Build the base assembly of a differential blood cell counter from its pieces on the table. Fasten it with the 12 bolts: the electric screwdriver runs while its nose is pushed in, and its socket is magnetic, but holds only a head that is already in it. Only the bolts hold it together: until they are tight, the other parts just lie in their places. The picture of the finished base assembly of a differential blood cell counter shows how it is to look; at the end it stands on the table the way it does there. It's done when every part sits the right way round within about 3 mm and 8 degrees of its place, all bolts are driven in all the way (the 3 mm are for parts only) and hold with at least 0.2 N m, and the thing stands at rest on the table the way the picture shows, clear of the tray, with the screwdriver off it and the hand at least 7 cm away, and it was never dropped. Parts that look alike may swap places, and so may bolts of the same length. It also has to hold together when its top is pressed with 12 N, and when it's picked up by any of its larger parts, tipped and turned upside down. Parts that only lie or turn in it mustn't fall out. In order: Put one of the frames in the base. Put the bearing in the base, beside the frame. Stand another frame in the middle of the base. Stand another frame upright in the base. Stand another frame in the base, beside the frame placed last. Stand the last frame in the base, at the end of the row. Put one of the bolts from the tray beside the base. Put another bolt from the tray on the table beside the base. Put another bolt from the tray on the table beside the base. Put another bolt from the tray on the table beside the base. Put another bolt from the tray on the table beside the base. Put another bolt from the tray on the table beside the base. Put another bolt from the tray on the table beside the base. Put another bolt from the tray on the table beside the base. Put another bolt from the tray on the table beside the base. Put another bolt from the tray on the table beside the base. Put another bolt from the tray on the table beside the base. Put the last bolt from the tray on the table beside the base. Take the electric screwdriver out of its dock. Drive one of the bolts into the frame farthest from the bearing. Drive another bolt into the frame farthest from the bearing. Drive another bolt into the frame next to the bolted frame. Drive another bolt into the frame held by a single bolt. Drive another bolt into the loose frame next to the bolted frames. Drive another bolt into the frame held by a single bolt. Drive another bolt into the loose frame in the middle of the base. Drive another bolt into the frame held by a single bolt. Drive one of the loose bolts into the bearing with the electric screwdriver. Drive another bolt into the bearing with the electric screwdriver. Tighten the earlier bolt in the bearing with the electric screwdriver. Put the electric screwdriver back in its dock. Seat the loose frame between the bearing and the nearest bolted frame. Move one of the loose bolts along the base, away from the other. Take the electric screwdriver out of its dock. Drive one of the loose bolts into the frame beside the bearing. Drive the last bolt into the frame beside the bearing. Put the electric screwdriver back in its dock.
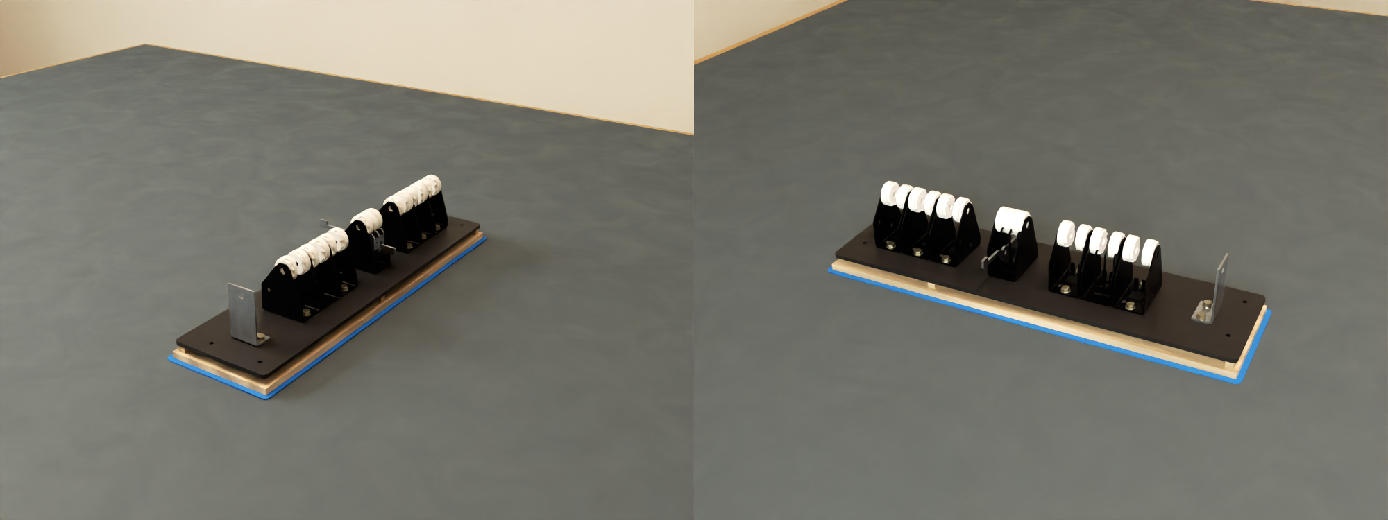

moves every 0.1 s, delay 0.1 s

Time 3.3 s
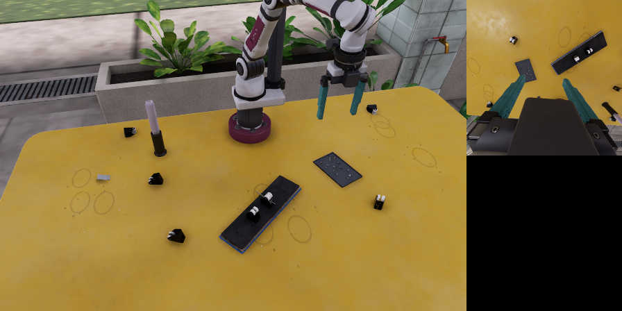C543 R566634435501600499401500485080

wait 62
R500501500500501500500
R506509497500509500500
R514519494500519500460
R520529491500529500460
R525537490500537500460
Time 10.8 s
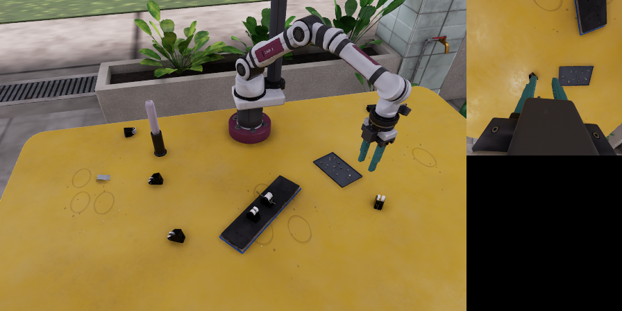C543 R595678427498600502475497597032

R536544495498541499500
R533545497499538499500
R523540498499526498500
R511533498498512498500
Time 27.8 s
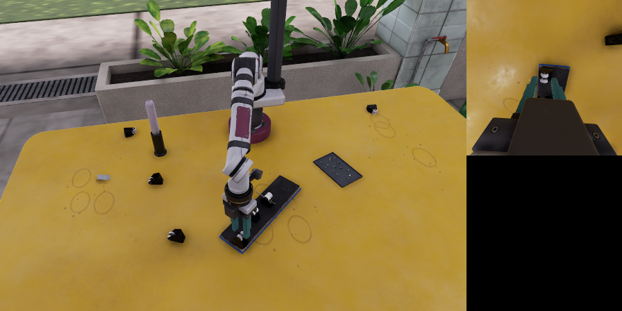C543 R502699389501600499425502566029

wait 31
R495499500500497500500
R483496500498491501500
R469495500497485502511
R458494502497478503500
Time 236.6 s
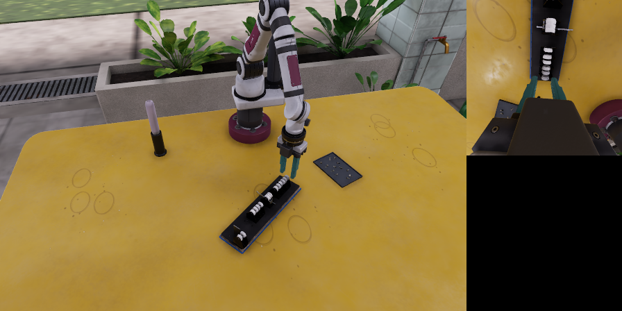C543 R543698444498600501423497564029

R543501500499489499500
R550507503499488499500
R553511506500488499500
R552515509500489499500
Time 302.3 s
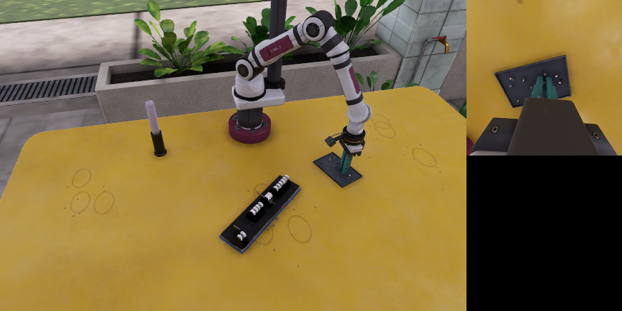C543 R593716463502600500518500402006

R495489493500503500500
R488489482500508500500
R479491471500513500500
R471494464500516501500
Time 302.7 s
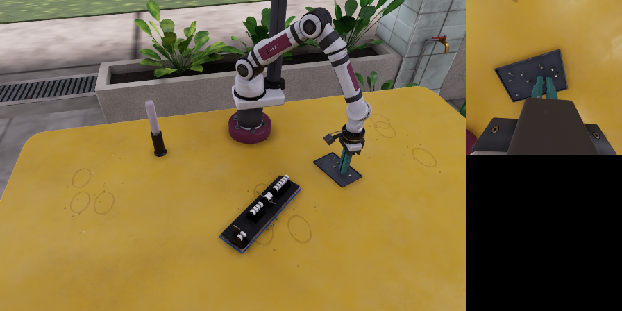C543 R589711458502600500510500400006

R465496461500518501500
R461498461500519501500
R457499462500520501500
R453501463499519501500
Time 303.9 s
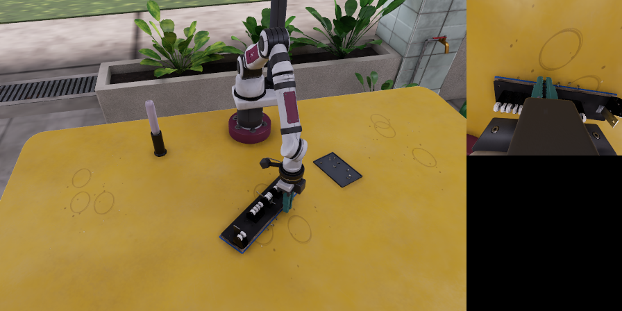C543 R537711418502600500438501422006

R497512500
R498508502
R499504502499500500500
R499503502
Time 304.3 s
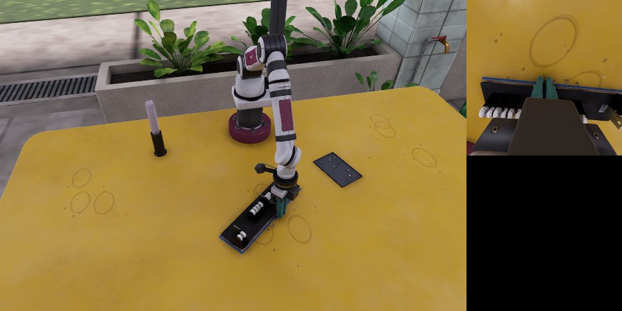C543 R534716417501600500435500424006

hold
R500501501
hold
R500501501500500500505
hold
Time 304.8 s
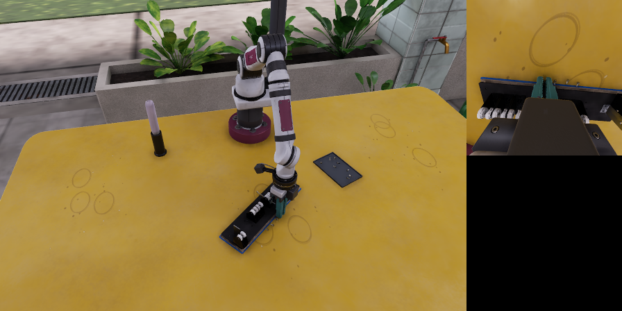C543 R534716418501600499435500424006

hold
hold
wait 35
R500497500
R500492500
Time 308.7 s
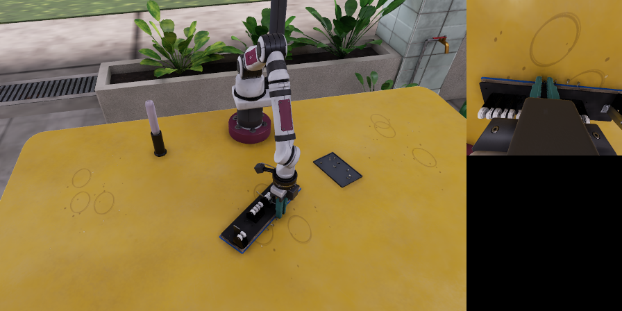C543 R534716418501600499435500424011

R507488503500501500504
R517488509501502500500
R528489514501503500500
R537492519500505500497
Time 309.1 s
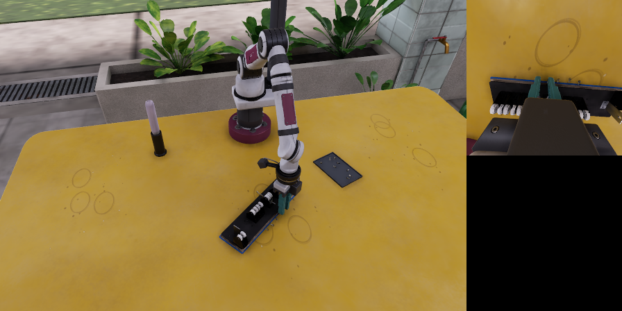C543 R537712420501600499434500425015

R541494522500506500500
R542497525501506499500
R542498528501506499500
R540498531500506499500
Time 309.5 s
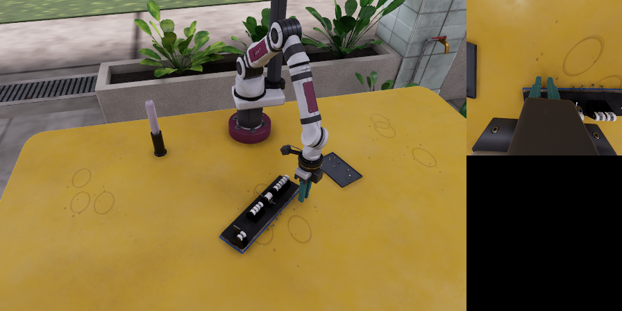C543 R554709429500600499428499431012

R538498533500506499500
R536498534501506499500
R535498537501506499500
R536497540501506499500
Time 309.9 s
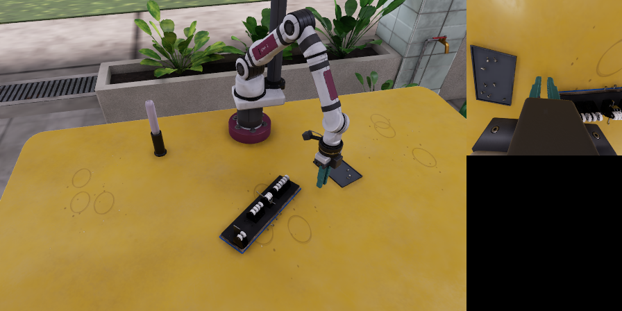C543 R571708443500600498422499438012

R534498542501506499500
R529500543501506499500
R521505536501505499500
R512511523502503499500
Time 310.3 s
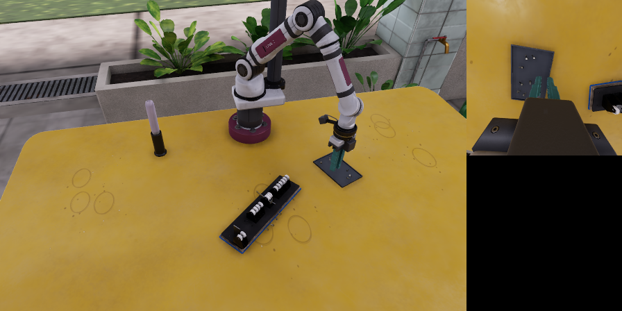C543 R585708461500600498416499445012

R506511512
hold
hold
hold
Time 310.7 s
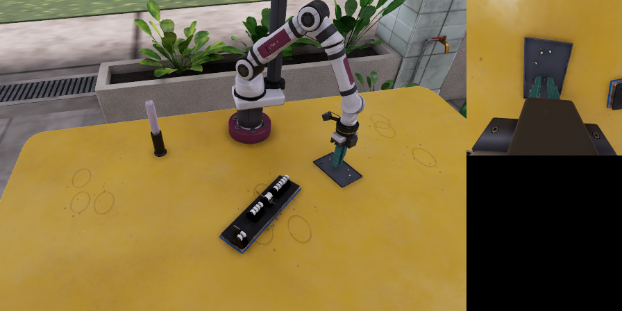C543 R588711468500600499415500448012

hold
hold
hold
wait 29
R500502500
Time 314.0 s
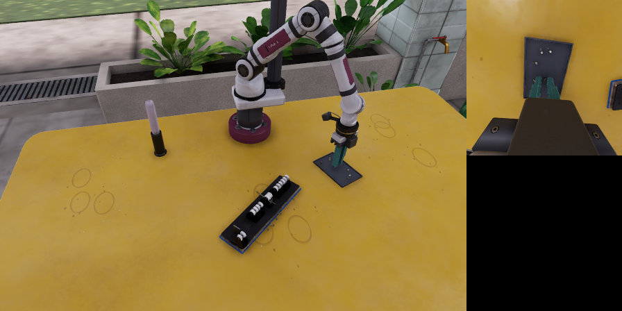C543 R588711468501600499415500448012

R500507499
R499510499
R500508499
R500505500
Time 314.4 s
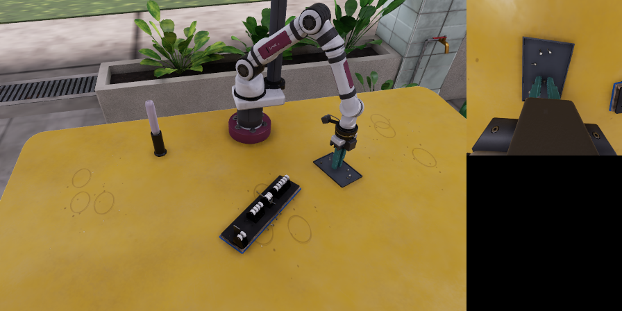C543 R588714468500600500415500447012

R500503500
R500502500
hold
R500501500
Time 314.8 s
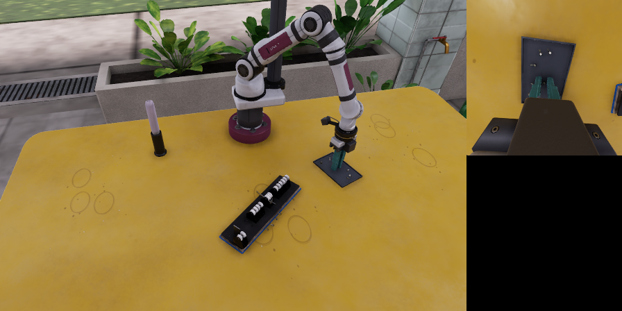C543 R588716468501600499415500448012

R500501500500500500497
hold
R500500500500500500497
hold
hold
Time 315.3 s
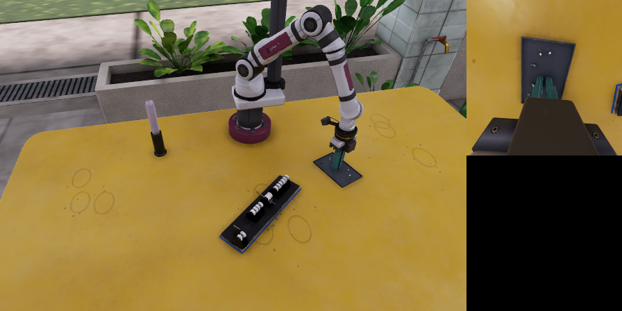C543 R588716467501600499415500448006

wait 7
R500499500
R500494500
R499489498
R493488489500499500500
R486490478500497500500
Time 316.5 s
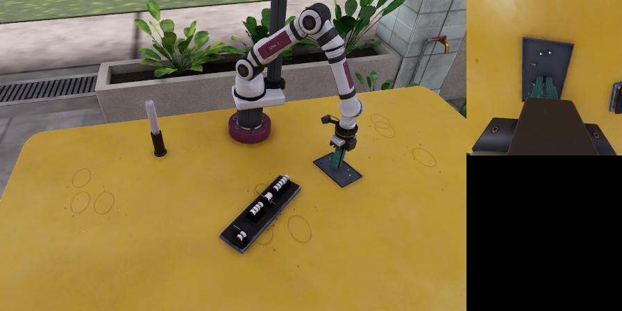C543 R588713467501600499415500448006

R479494467500494500500
R473498460499493501500
R468499459499493501500
R466497460499493501500
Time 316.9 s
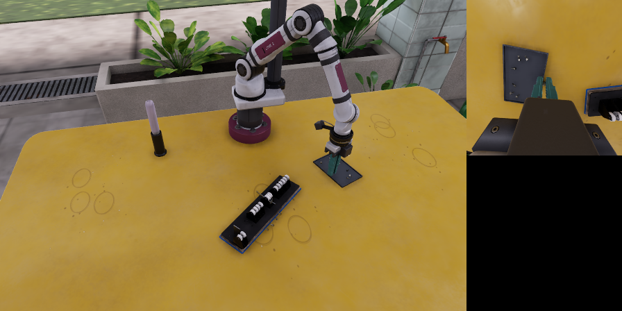C543 R579710454501600500419501441006

R463498462499493501500
R461500464499493501500
R459500466499493501500
R457499468499493501500
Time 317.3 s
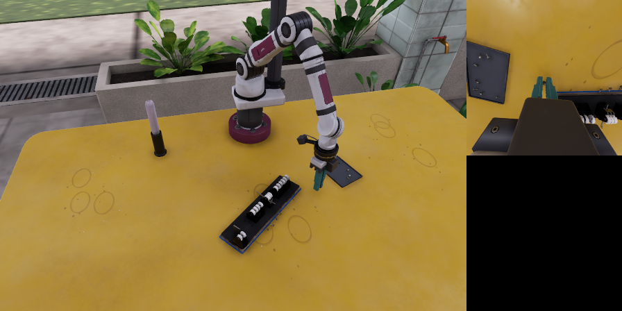C543 R561709435502600500427501432006

R455499470499494501500
R456502473499494501500
R466508482499495501500
R478513490499497501500
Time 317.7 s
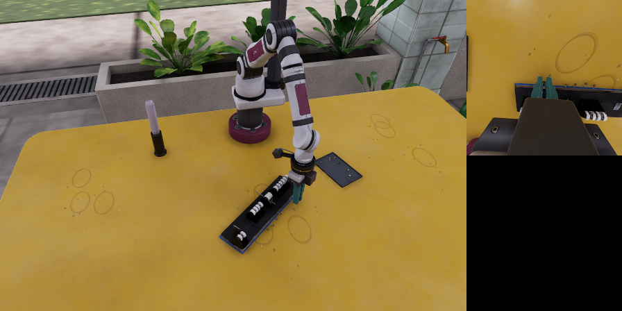C543 R545709424502600500433501426006

R489514497
R496511500
R499507502
R499504501
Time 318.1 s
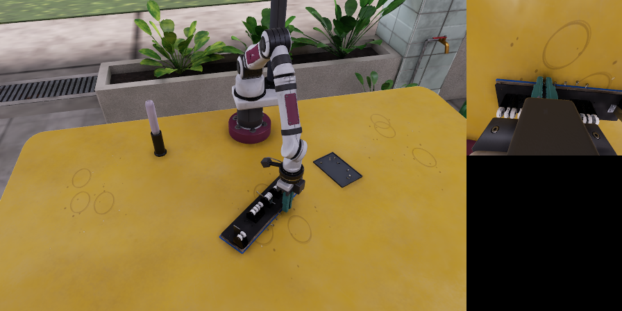C543 R539715422501600499435500424006

R499503501
hold
R500501500
R500501500
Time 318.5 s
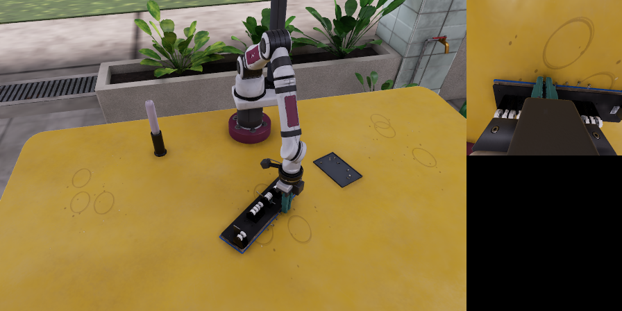C543 R538716422501600499435500424006

hold
R500501500500500500505
hold
hold
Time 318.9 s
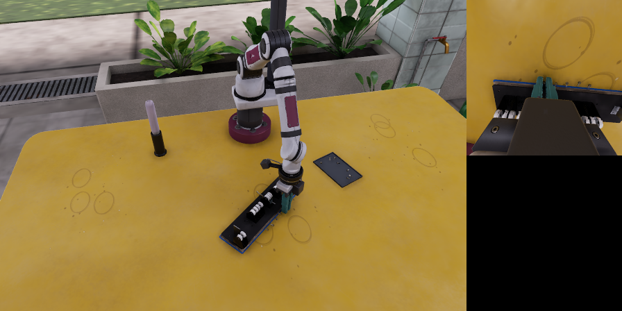C543 R538716422501600499435500424011

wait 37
R500499500
R500494500
R502489501500499500500
R511488505500497500500
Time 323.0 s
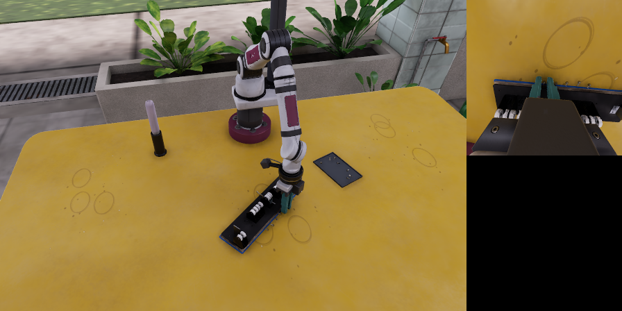C543 R538715422501600499435500424011

R521490510501494500500
R532494516501491500500
R540497521500489500500
R543498525500488500500
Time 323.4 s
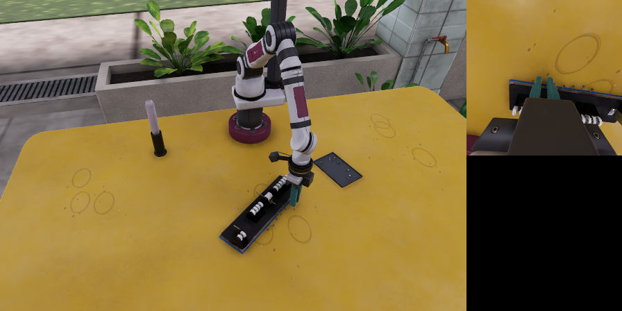C543 R549711428501600499443500418011

R543499527501487499500
R541498531501487499500
R539497534500487499500
R536497537501487499500
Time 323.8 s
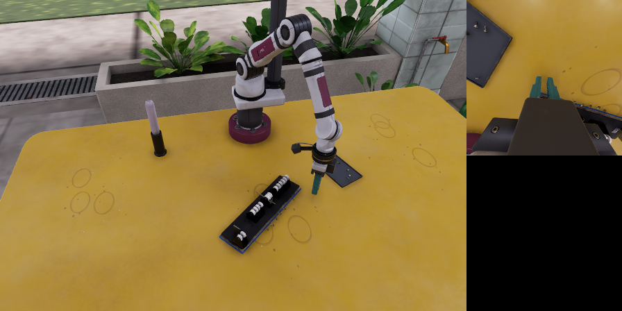C543 R567710441500600499460499408011

R534497538501487499500
R532497539501487499500
R531497541501486499500
R528497541501486499500
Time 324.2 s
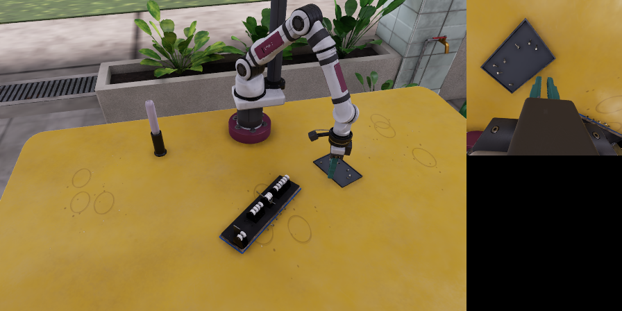C543 R580709455501600499477499403011

R525499538501488499500
R517505529502492499500
R509510519502495499500
R503508509501497500500
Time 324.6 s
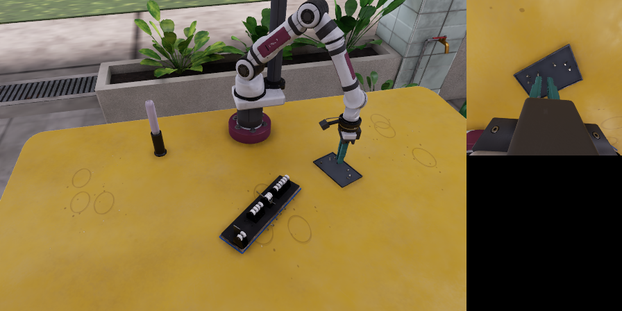C543 R590709471501600499494499400011

hold
hold
hold
hold
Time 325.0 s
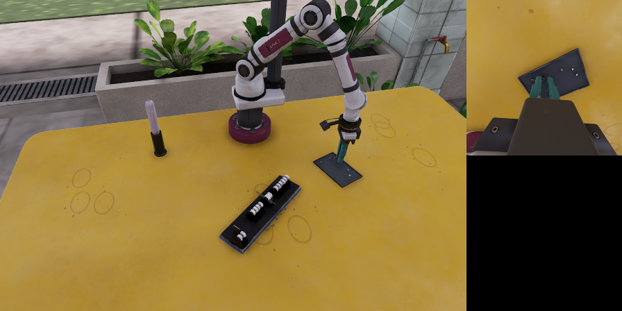C543 R591711473501600500497500400011

hold
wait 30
R501505500
R501510501
R500510501
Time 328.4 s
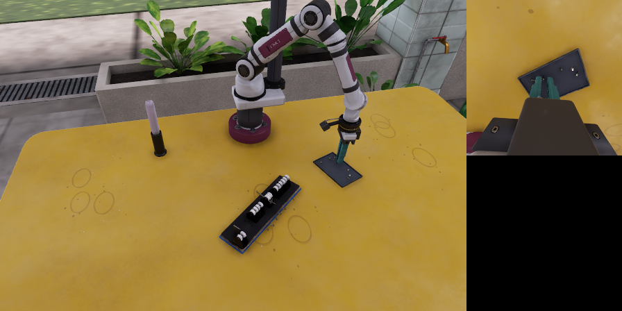C543 R591712473501600500497500400011

R500507500
R500505500
R500503500
hold
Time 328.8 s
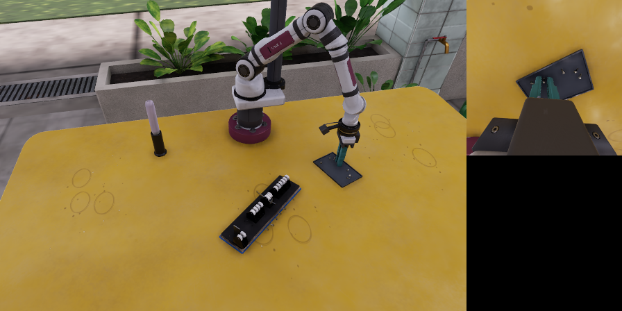C543 R591715474501600500496500400011

hold
R499501500500500500497
hold
R500501500500500500497
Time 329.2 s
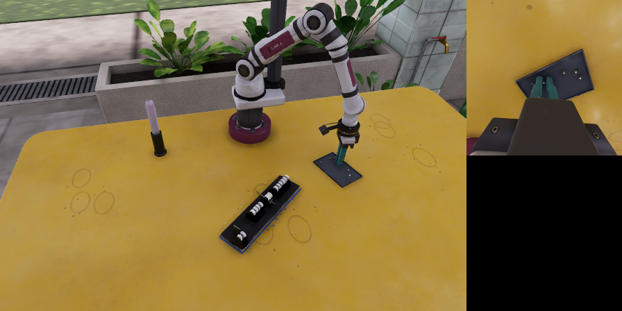C543 R591716473501600500497500400007

hold
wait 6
R500500500
R499495500
R499490500500501500500
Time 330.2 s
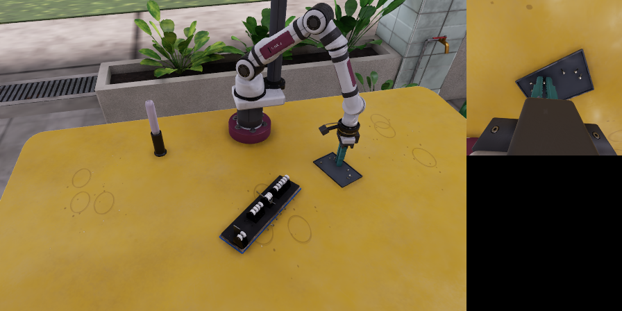C543 R591715473501600500497500400006

R497488495500510500500
R494490489500521500500
R492494484500531500500
R490497481500537500500
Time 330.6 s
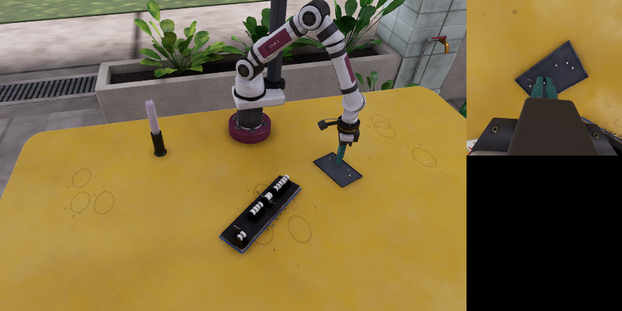C543 R589711469501600500468500405006

R487499480500540500500
R486500479500541500500
R485499479500541500500
R485498480500541501500
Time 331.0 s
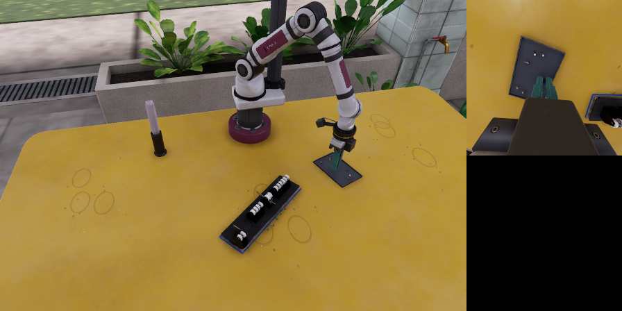C543 R583710460501600500419501442006

R485498481500541501500
R484500482499541500500
R484500481499541500500
R483500480500541501500
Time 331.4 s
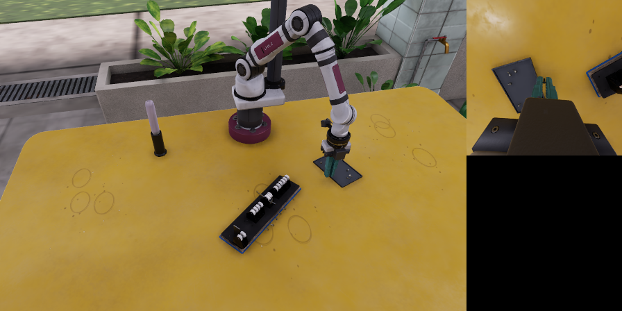C543 R576710451500600499400500501006

R482499481500540501500
R481498483499541500500
R481499483499541500500
R481499483500540501500
